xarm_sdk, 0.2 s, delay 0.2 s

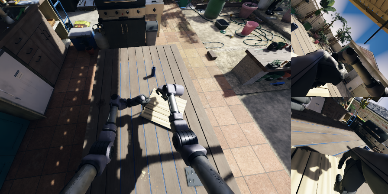R 675 -128 824, 0 1 -100, 80 60 0, 6, tips 16 32 109, 22 61 110, 5 43 74, -11 40 66, -27 37 59. L 530 -33 965, -55 -83 11, -84 54 -7, 0, tips 36 -61 104, 21 -36 71, 5 -35 70, -10 -31 64, -26 -32 58. Base. Head 0 60. Camera 227 0 1581, 50 0 -87, 0 -100 0
right.set_servo_cartesian([675.3, -127.8, 823.9, 179.8, -0.5, 127.0])
right.set_gripper_position(50)
right.move_thumb(15.6, 31.6, 108.7)
right.move_index(22.1, 61.1, 110.0)
right.move_middle(5.0, 43.5, 74.1)
right.move_ring(-11.3, 40.0, 66.0)
right.move_little(-27.0, 37.5, 59.2)
left.set_servo_cartesian([529.6, -32.9, 965.1, -33.4, -82.2, 90.0])
left.set_gripper_position(0)
left.move_thumb(35.7, -60.8, 104.2)
left.move_index(20.9, -35.6, 70.7)
left.move_middle(5.0, -34.6, 69.8)
left.move_ring(-10.5, -30.8, 64.3)
left.move_little(-25.9, -31.9, 57.8)
base.move(0.0, 0.0, 0.0)
head.move(-0.1, 60.0)

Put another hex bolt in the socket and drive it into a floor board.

right.set_servo_cartesian([675.4, -127.8, 824.0, 179.8, -0.5, 127.0])
right.set_gripper_position(51)
right.move_thumb(15.7, 31.6, 108.7)
right.move_index(21.9, 61.2, 109.9)
right.move_middle(5.0, 43.6, 73.7)
right.move_ring(-11.5, 39.9, 65.4)
right.move_little(-27.3, 37.7, 58.7)
left.set_servo_cartesian([532.8, -35.1, 966.8, -35.1, -82.4, 91.7])
left.move_thumb(34.7, -63.6, 102.9)
left.move_index(20.9, -43.4, 56.0)
left.move_middle(6.0, -43.4, 58.0)
left.move_ring(-10.5, -43.8, 55.4)
left.move_little(-26.9, -40.9, 48.0)
base.move(0.1, 0.0, 0.0)
